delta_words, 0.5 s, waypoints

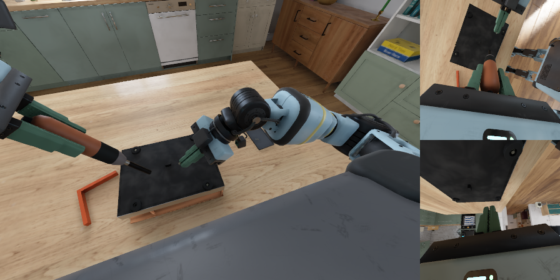R -64 357 197, -71 67 -24, 43 13 -89, 2. L -217 193 146, 36 93 12, 43 -5 -90, 32. Base. Head -18 53. Camera 551, 0 80 60, 100 0 0

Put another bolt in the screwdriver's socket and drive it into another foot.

R left 8 down 8 near 4 tipnear 8 cw 7 tipleft 1 close 2 L right 42 up 8 away 10 tipaway 1 ccw 2 tipright 4 close 32 B500500500 E501500
